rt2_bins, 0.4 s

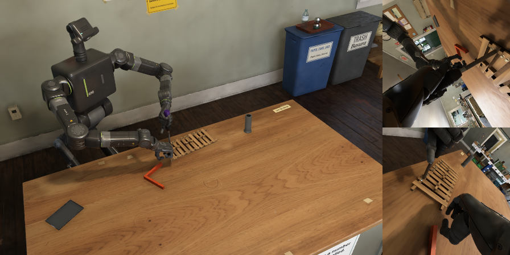R 549 -8 802, 0 0 -100, 37 93 0, 3, tips 18 34 106, 18 60 108, 6 43 75, -10 40 66, -21 39 59. L 518 119 924, 95 -16 -28, 19 98 7, 0, tips 64 -96 79, 21 -29 73, 5 -27 62, -11 -25 57, -29 -45 74. Base. Camera 1502 -983 2001, -50 63 -59, 81 59 -5

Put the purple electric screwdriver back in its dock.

0 128 128 128 128 128 128 247 128 128 128 128 128 128 128 128 128 128 128 128 128 128 128 128 128 128 128 128 128 255 128 128 128 128 128 128 128 128 128 128 128 128 128 128 128 128 128 128
